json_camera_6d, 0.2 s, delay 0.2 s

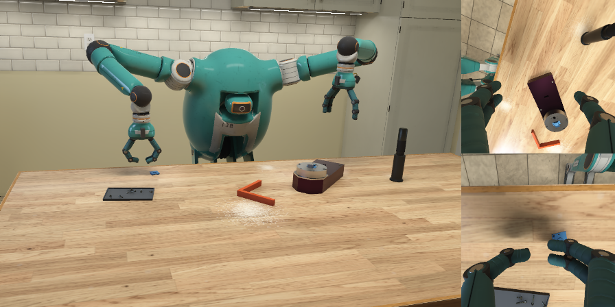R -311 32 1584, -4 96 28, 95 -5 29, 23, tips 0 -20 129, 12 21 132, -12 21 131. L 402 -152 1652, -4 96 28, 57 26 -78, 116, tips 0 67 145, 12 -66 147, -12 -66 147. Base. Camera 527, 4 -96 -28
{"right": {"position": [-0.311, 0.032, 1.584], "rotation": [-0.296, -0.279, 0.914, 0.954, -0.046, 0.295], "gripper": 0.023, "thumb": [0.000, -0.020, 0.129], "index": [0.012, 0.021, 0.132], "middle": [-0.012, 0.021, 0.131]}, "left": {"position": [0.402, -0.152, 1.652], "rotation": [0.822, -0.126, 0.555, 0.568, 0.255, -0.783], "gripper": 0.116, "thumb": [0.000, 0.067, 0.145], "index": [0.012, -0.066, 0.147], "middle": [-0.012, -0.066, 0.147]}, "base": [0.000, 0.000, 0.000]}

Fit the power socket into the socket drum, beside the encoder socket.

{"right": {"position": [-0.267, 0.048, 1.598], "rotation": [-0.486, -0.262, 0.834, 0.873, -0.105, 0.476], "gripper": 0.037, "thumb": [0.000, -0.028, 0.129], "index": [0.012, 0.026, 0.130], "middle": [-0.012, 0.026, 0.130]}, "left": {"position": [0.402, -0.152, 1.652], "rotation": [0.822, -0.126, 0.555, 0.567, 0.255, -0.783], "gripper": 0.116, "thumb": [0.000, 0.067, 0.145], "index": [0.012, -0.066, 0.147], "middle": [-0.012, -0.066, 0.147]}, "base": [0.000, 0.000, 0.000]}
